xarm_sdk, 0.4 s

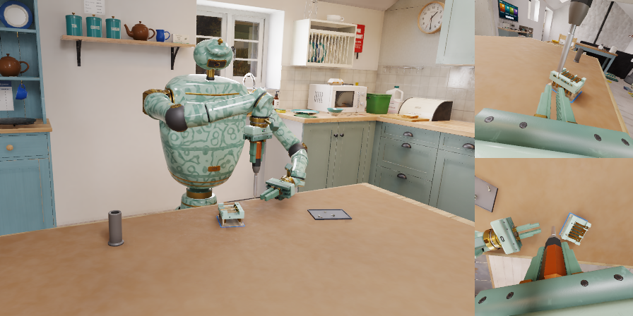R 496 0 233, -2 -1 -100, 33 -94 1, 29. L 487 56 77, 32 -94 -16, -95 -32 0, 11. Base. Camera 1618 -723 549, -84 48 -23, 49 87 4
right.set_servo_cartesian([495.6, 0.3, 233.3, 179.5, 1.2, 19.2])
right.set_gripper_position(226)
left.set_servo_cartesian([487.3, 55.8, 76.9, 179.5, -80.7, -70.9])
left.set_gripper_position(82)
base.move(0.0, 0.0, 0.0)

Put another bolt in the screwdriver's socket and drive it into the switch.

right.set_servo_cartesian([507.6, -62.5, 220.5, 179.6, 1.4, 19.2])
right.set_gripper_position(147)
left.set_servo_cartesian([487.3, 59.8, 76.9, 180.2, -78.0, -71.5])
